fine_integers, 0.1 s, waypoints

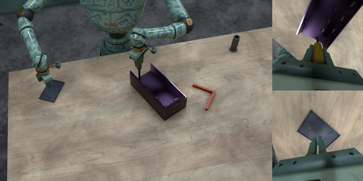R 497 -346 52, 0 0 -100, 79 62 0, 7. L 417 167 170, 0 0 -100, 84 -54 1, 31. Base. Camera 1641 265 1621, -58 -6 -81, -6 100 -3
49704,-34573,5164,13721,28215,45,741,41651,16716,16956,27506,15084,44,3053,0,0,0

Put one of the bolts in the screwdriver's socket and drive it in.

49665,-34533,5106,13724,28219,39,870,41647,16685,16534,27386,15222,-2,0,6,-20,-1
